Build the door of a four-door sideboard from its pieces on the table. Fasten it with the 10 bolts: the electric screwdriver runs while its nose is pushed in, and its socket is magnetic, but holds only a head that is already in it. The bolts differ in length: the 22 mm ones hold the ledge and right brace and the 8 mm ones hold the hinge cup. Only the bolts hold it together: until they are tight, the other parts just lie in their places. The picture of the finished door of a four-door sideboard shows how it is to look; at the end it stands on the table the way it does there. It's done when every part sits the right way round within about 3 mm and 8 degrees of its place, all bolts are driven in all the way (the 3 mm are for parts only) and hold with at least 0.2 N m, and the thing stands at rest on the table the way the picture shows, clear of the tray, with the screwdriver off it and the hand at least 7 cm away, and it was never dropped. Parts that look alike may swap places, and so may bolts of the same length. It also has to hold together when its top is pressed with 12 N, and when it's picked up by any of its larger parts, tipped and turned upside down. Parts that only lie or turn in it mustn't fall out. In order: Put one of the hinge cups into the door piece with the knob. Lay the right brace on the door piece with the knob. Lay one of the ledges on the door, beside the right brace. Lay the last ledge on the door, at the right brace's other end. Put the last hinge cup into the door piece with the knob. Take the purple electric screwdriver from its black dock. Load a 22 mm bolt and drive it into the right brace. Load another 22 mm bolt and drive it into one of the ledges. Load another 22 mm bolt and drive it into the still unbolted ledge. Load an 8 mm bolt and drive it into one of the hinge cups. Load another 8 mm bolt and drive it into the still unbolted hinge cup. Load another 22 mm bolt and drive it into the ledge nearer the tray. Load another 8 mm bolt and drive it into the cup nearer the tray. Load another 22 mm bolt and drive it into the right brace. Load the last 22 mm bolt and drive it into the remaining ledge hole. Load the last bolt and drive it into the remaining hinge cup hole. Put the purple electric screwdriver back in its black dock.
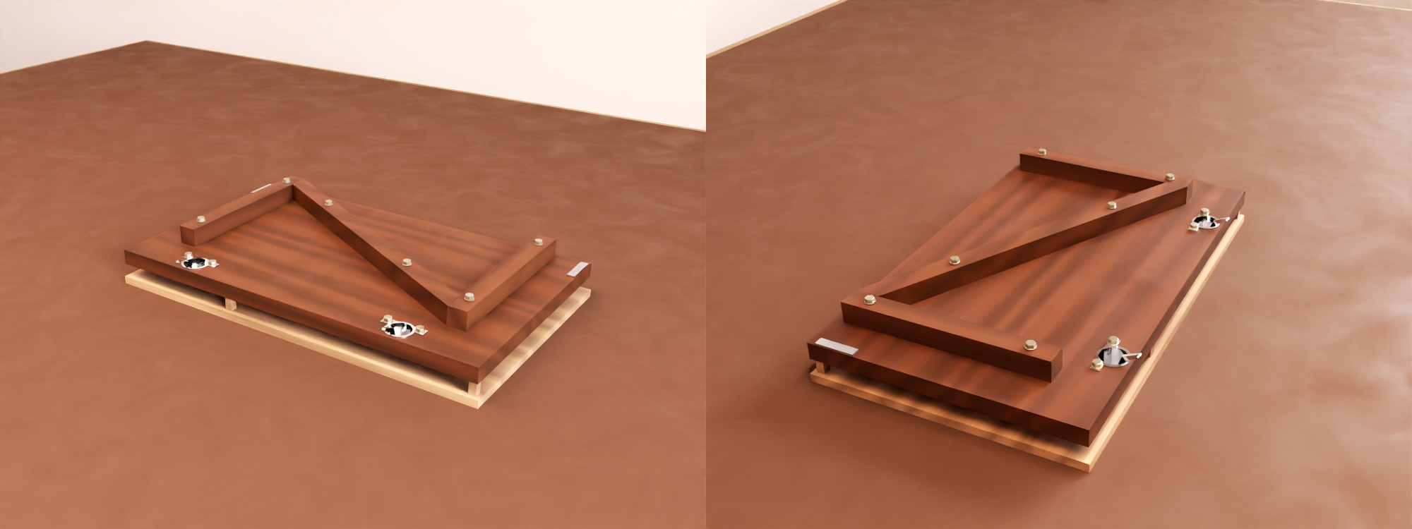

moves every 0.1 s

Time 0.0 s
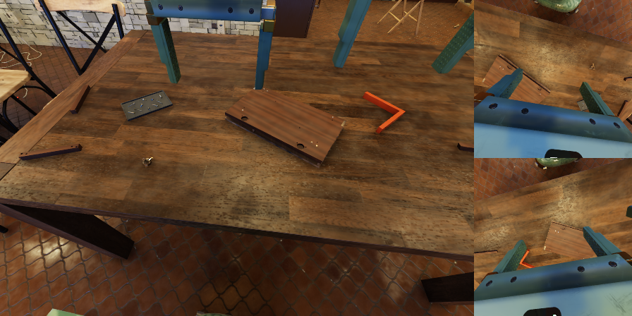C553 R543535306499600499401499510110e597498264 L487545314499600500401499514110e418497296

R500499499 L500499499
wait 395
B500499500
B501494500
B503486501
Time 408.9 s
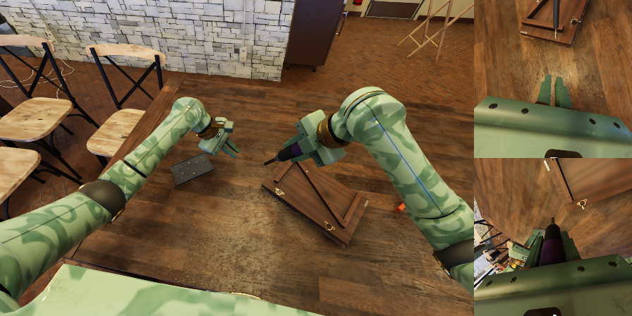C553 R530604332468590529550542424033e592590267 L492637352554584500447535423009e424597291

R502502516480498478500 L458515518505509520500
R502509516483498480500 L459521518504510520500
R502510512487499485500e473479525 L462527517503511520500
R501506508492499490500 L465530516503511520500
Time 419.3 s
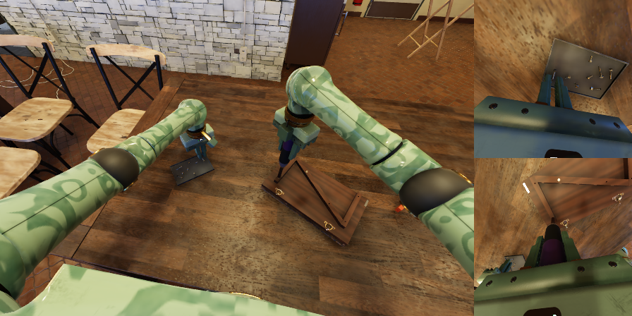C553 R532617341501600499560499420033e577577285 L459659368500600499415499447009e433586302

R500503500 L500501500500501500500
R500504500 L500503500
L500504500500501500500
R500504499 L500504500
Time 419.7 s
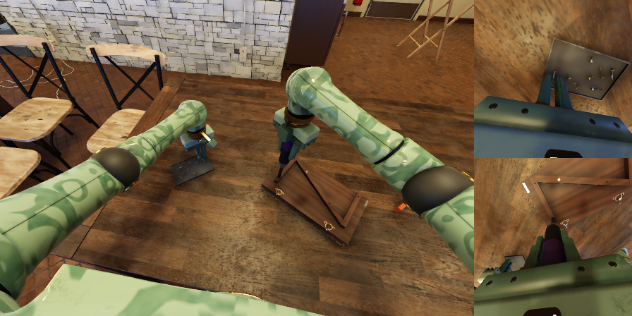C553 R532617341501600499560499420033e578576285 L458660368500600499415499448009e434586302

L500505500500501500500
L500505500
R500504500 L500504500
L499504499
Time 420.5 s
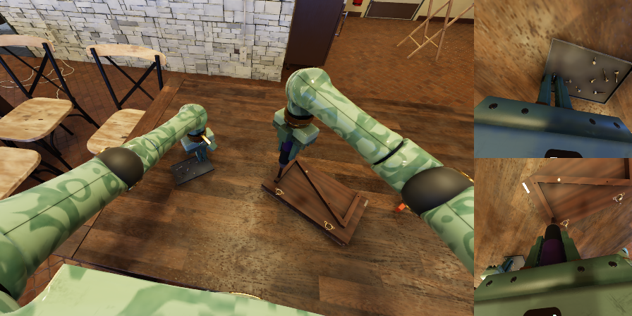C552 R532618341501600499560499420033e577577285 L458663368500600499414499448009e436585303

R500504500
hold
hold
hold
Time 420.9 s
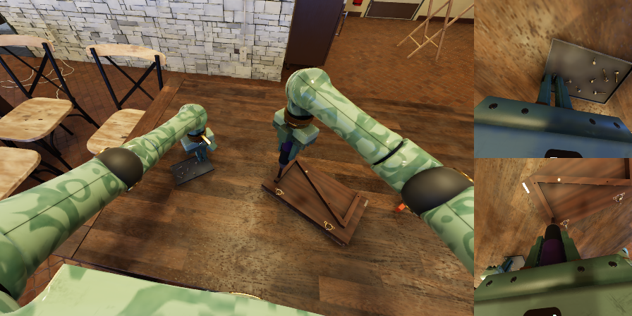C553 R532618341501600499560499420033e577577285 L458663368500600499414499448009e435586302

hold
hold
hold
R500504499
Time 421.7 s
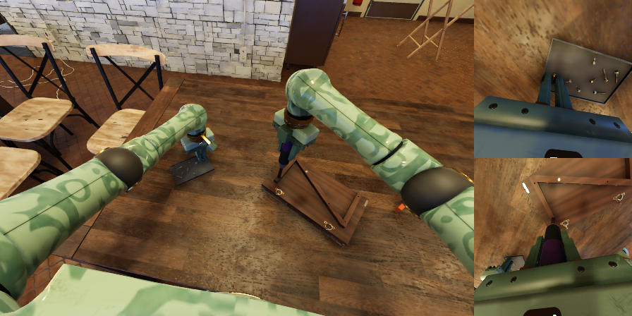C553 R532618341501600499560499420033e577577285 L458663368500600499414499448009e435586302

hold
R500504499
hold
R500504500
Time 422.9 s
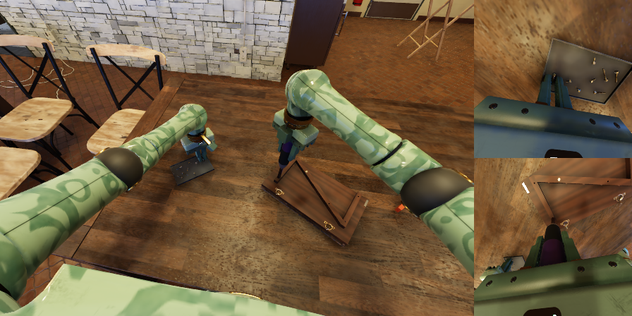C553 R532619341501600499560499420033e577577285 L458663368500600499414499448009e435586302

hold
R500504499
hold
R500504500 L500500500500500500491
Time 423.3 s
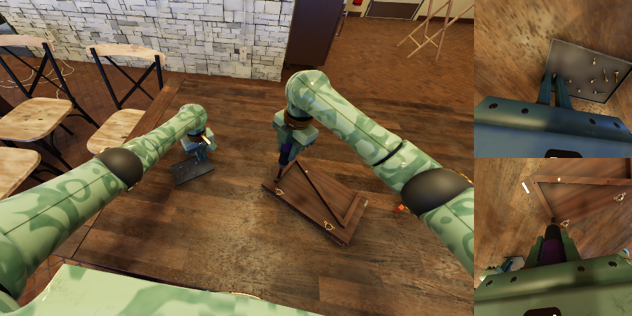C553 R532619341501600499560499420033e577577285 L458663368500600499414499448009e435586302

R500504500
hold
L500497500
L500493500
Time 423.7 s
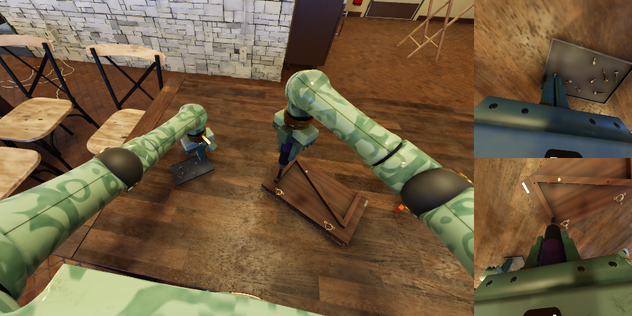C553 R532619341501600499560499420033e577577285 L458663368500600499414499448002e435586302

L501488501
L502482501
L502482501
L501488500
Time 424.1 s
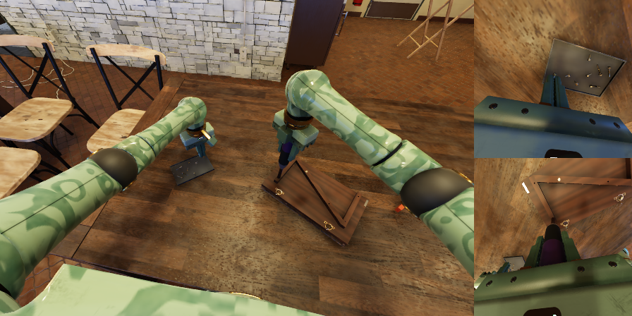C553 R532619341501600499560499420033e577577285 L459656368500600499414499448002e432586302

L500494500
hold
hold
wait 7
L500499500
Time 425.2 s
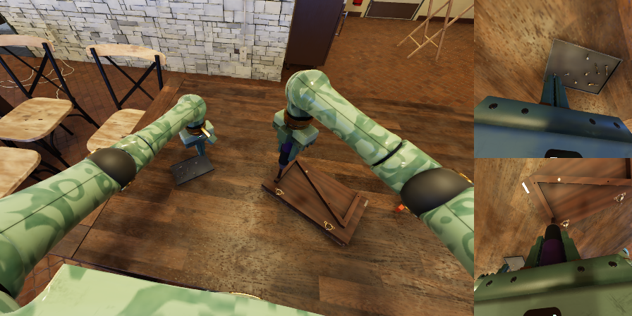C553 R532619341501600499560499420033e577577285 L459655368500600499414499448002e431586302

hold
hold
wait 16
R500500499
R501497498501500501500
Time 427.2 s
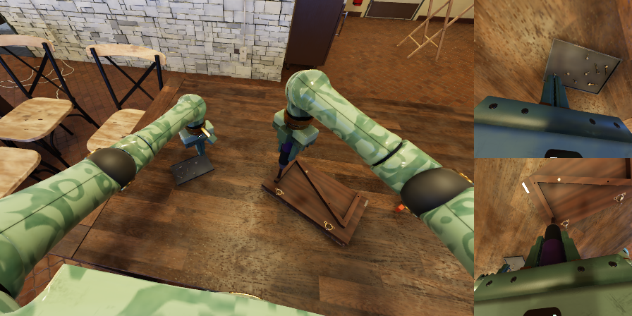C553 R532618341501600499560499420033e578577285 L459655368500600499414499448002e431586302

R504498494504500503500
R508501489507500506500
R511502485509500508500
R512503484510500508500
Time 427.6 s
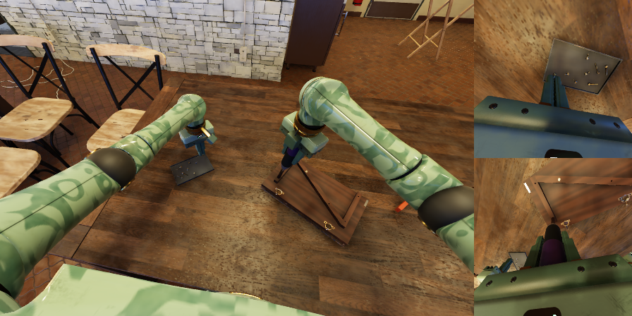C553 R534618337492599511559514421033e587582277 L459655368500600499414499448002e431586302

R511503485509500508500
R511503486508500508500 L500500500
R510503488507500506500
R508501489505500505500
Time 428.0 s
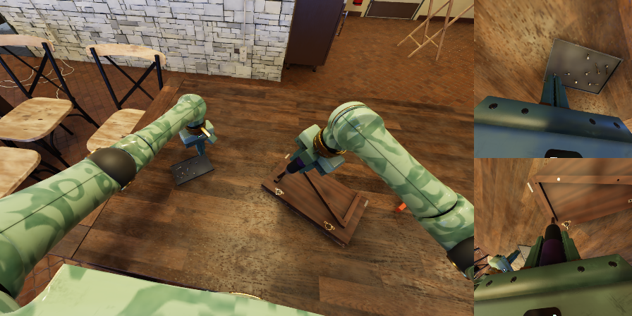C553 R539619331479594527556535425033e596590262 L459655368500600499414499448002e431585302

R506495492503500503500
R503489495503500502500
R501483498502500502500
R500481499e502495504
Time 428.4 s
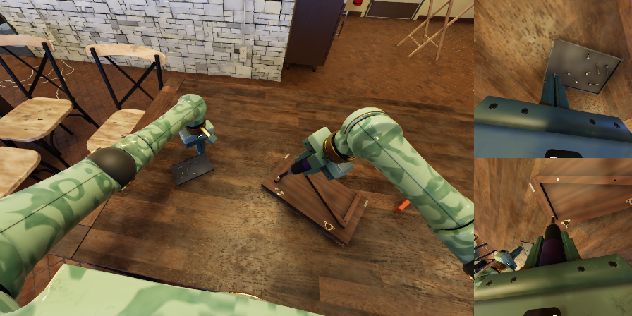C553 R541615329475592531554539426033e600590259 L459655368500600499414499448002e431585302

R500484500
R500491500
R500495500
hold
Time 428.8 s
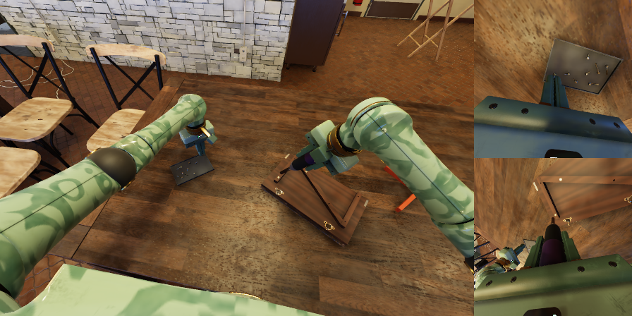C553 R541611329475592531554540426033e600588261 L459655368500600499414499448002e431585302

hold
hold
R500499499
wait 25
R498499499501500500500 L501499499501499499500
R492499500503498502500 L505498497501497496500
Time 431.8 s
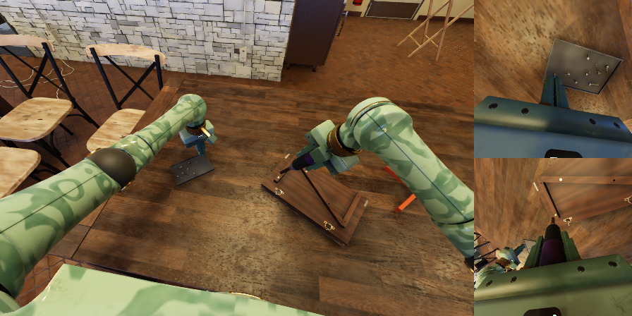C553 R541611329475592531554540426033e600589261 L459655368500600499415500448002e431586302

R484499501505496504500 L510496494502494490500
R473500502509494506500 L518493491503490483500
R463501502513493508500 L523491488504487477500
R457501503516491510500 L525489486503485473500
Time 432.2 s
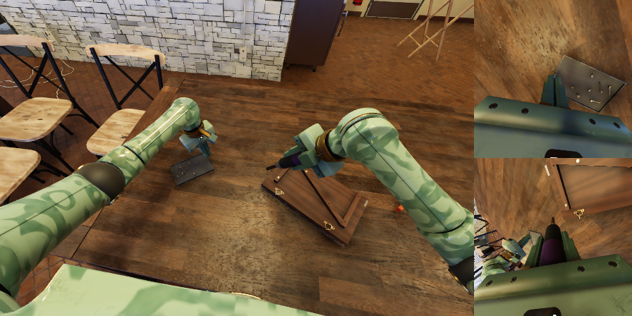C553 R530612330465585539556553436033e595595258 L467653364522597505425521437002e423592295

R455501503516491510500 L527487485502484471500
R458501503515492509500e476522487 L529486486501484470500
R465500502513493507500 L528485486499486470500
R475499500510495505490 L525486486498488471500
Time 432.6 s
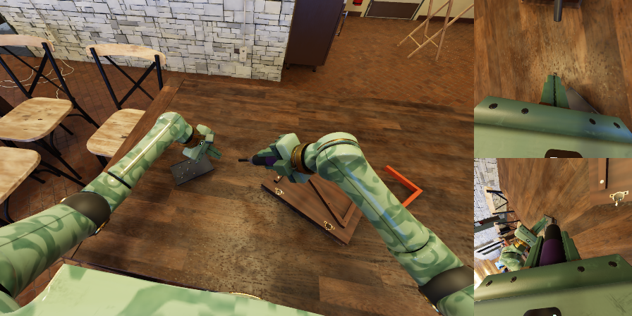C553 R512612332449569551554572457032e586604253 L480647358559580516456547424002e416602283

R486498499506497503490 L521488488498489475500
R494499498503499502490 L515492492499492482500
R498499499501500501500 L509495495499496489500
L504497498
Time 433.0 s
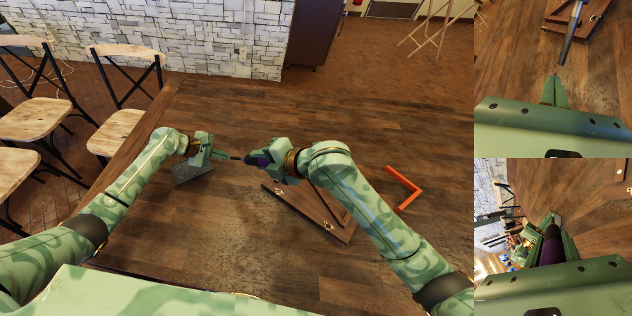C553 R508612331446565553553576462033e584605252 L487644354576561522480554419002e416607275

hold
hold
hold
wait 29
L500499498
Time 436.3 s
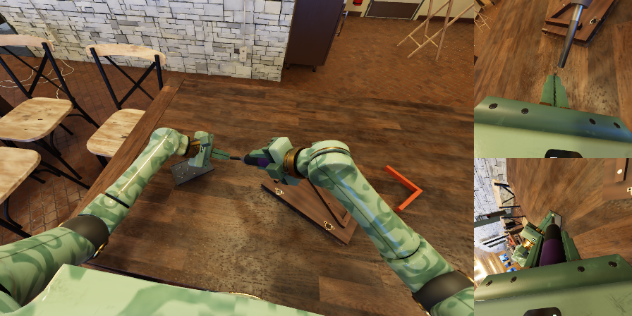C553 R508612331446565553553576462033e584605252 L487643354576561522480554419002e417607275

L501497495
L501495493
L501494493
L501494494499501501500
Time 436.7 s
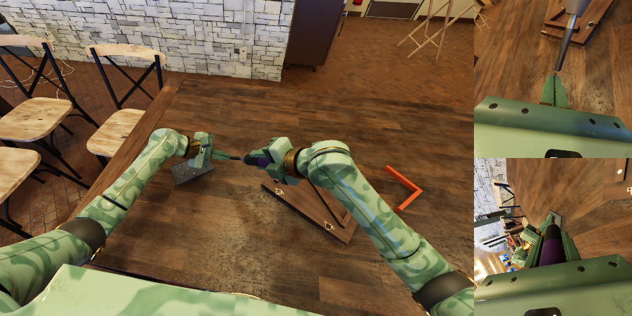C553 R508612331446565553553576462033e584605252 L488642352576561522480555419002e415607273

L501495496
L501496497
L501498497
L502498498500501501500
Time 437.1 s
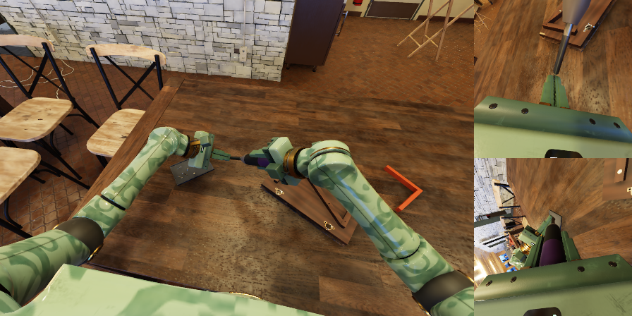C553 R508612331446565553553576462033e584605252 L488640351576562521479554418002e414607273

L502498498498503502500
L502497499497504502500
R500499500 L502497499498503502500
L502498498500500500500
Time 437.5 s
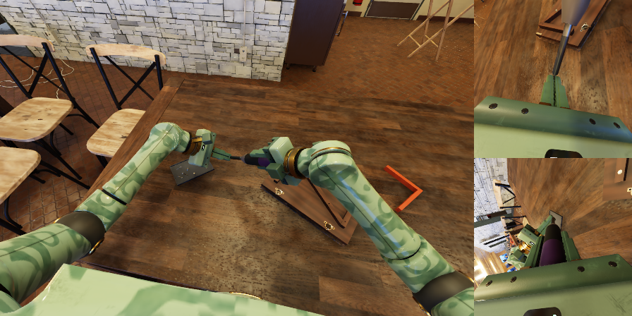C553 R508612331446565553553576462033e584605251 L489640350574565516474550418002e415605276

L501498498503497497500
L501498498504495494500
L501498499505494494500
hold
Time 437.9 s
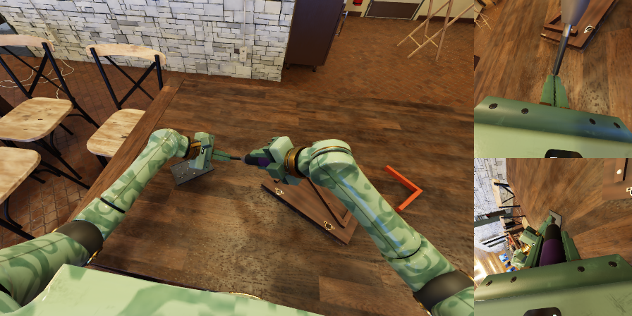C553 R508612331446565553553575462033e585605252 L489640350577559524482556419002e414608271

L500499499499502501500
L500499499497504502500
hold
L500499499
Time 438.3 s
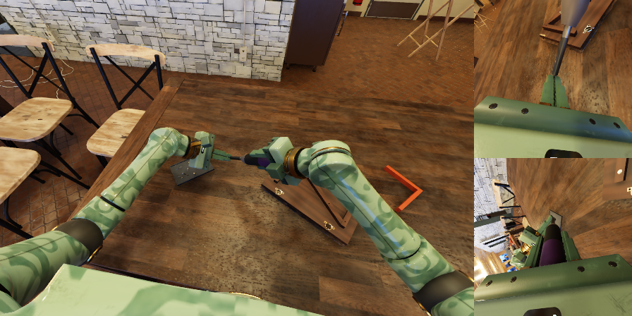C553 R508612331446565553553576462033e584605252 L489640350576561521480554418002e414607273

hold
hold
hold
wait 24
L500500500500500500518
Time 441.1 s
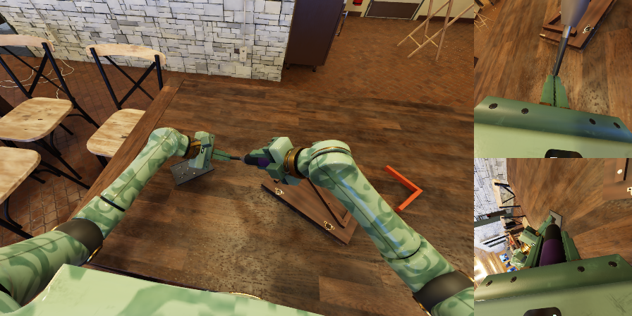C553 R508612331446565553553576462033e584605252 L489640350576561521480554418002e414607273

hold
R500499499
L500499499
R502497498 L498498499
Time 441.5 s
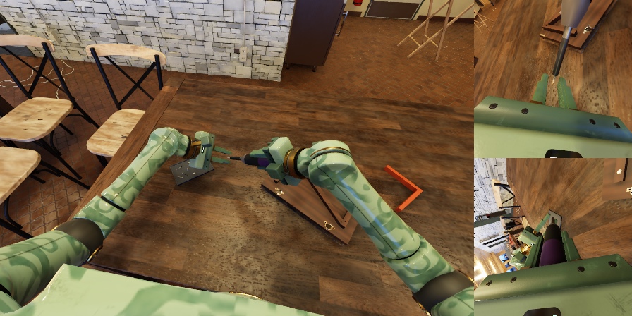C553 R508612331446565553553576462033e584605252 L489640350576561521480554418020e414607273

R504495497500500500500 L496497498
R511491495498501499500 L492496498501502502500
R521485494496501497500 L488495499503504504500
R532481493493501495500e522483509 L485498501506507508490
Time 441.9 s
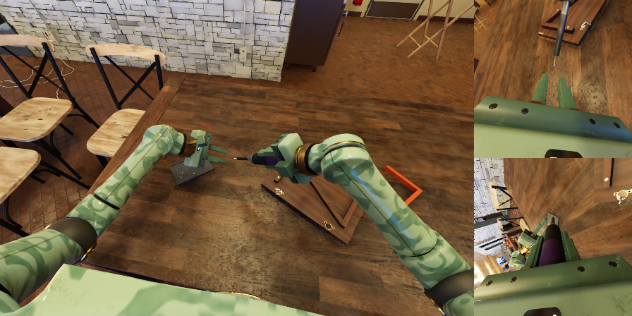C553 R515608329449569551555572458032e589603253 L485638350574564520474556421014e412606273

R540478494490502494500 L482504504509512514500
R545480495488504492500 L482510507511516518500
R548483496488504492500 L483513509512519520500
R550489495488504492500 L483515510512521520500
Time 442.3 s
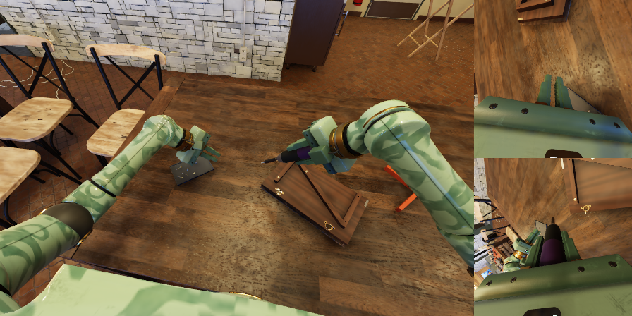C553 R534601327459583539561556444033e601590257 L476643354560579515441556442009e409602279

R554494494488504491500e527470500 L482515509511522520500
R555497494487504490500 L482515509510522520500
R556498495487505490500 L482514509508523520500
R557498495488505490500 L483514509506525519500
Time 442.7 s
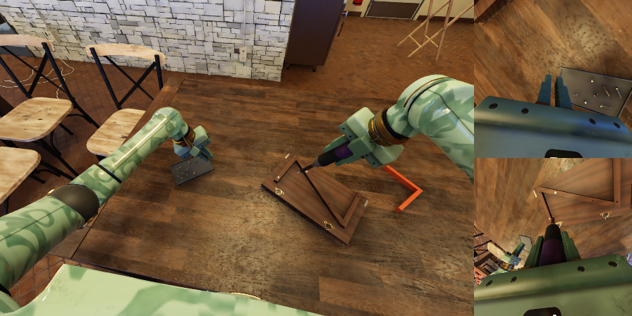C553 R558601325474594525563535431033e613578257 L468649358539592510412540474009e412597287

R557500495488504490500 L483514510505525518500
R555503495489504490500 L482514510504525518500
R551508495489505490500e508488496 L482513509502526518500
R548512495490505490500 L483512508501526517500
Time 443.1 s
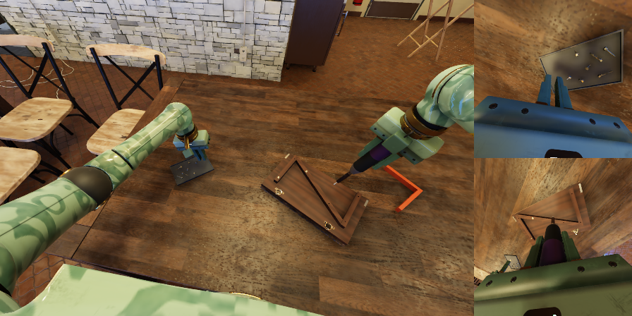C553 R580604324490599509562514423033e619569254 L461655363516599503402516513009e418592295

R544514495490504490500 L484511508500524515500
R537511495492503492500 L486509507500519513500
R524507497495502495500 L491505504500513509500
R513504498498501497500 L495502502499507505500
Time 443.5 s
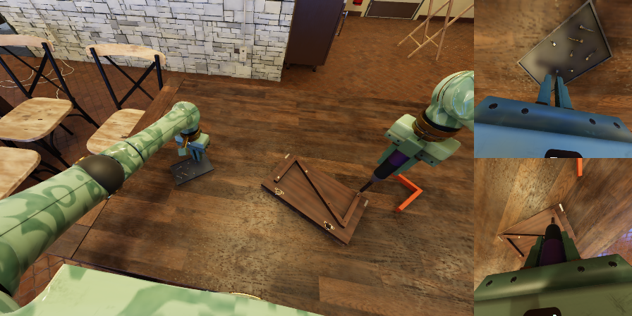C553 R594609322499600500560500420033e620567254 L456659366500600500407500538009e425588299

R505501499499501498500 L497501501500503502500
hold
L500499499
R499498499
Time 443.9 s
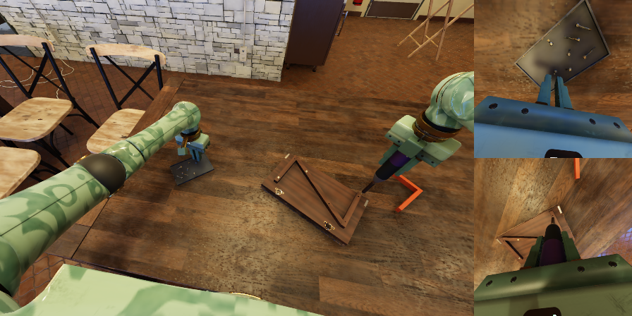C553 R595609322501600499559499420033e620567254 L456659366499600500408499539009e425588300

hold
hold
hold
hold
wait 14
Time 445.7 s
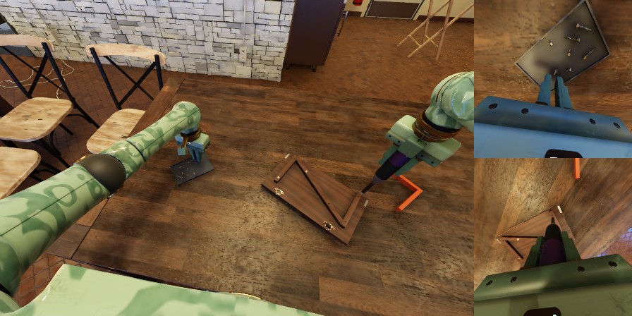C553 R595609322501600499559499420033e620567254 L456659366499600500408499539009e425588300

hold
hold
hold
hold
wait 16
